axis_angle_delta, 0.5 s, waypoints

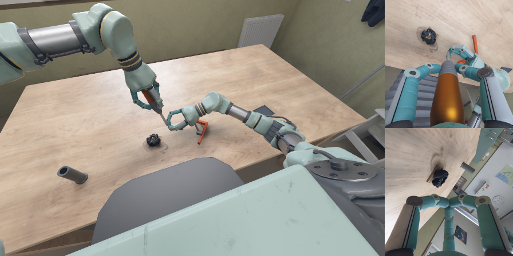R 471 -41 849, 0 93 -37, 0 37 93, 0, tips 0 -8 132, 7 4 132, -6 4 132. L 482 -15 996, -8 -19 -98, 83 -55 4, 29, tips 0 21 146, 19 -15 145, -20 -10 145. Base. Camera 95 -25 1356, 54 -19 -82, -33 -94 0

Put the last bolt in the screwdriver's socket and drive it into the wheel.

right position: 0.0 0.1 0.2; thumb: 0.0 0.3 -0.2; index: -0.4 -0.2 -0.3; middle: 0.5 -0.3 -0.3
left position: 0.0 0.0 0.1; gripper: 1.4; thumb: 0.0 -2.4 -1.3; index: -2.9 2.1 -2.2; middle: 2.7 1.4 -1.7
base: 0.0 0.0 0.0
